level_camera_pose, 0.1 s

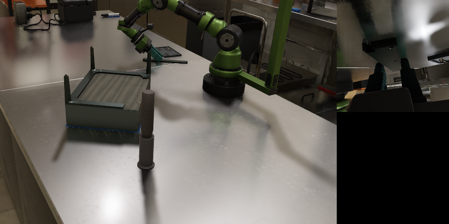R -11 585 1758, 76 64 -3, 4 0 100, 25. Camera 604, 2 44 90, 100 -5 0
R497646690576564497504500600025

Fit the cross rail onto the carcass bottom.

R497646689576564497504500600000
